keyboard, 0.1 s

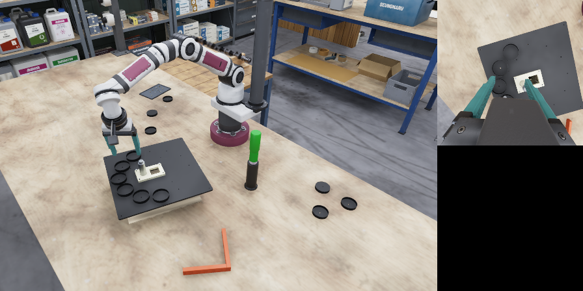R -294 633 789, -2 97 24, 100 0 5, 66. Camera 810, 0 61 79, 100 -1 0

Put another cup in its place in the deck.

> d19 s10 k1 q2
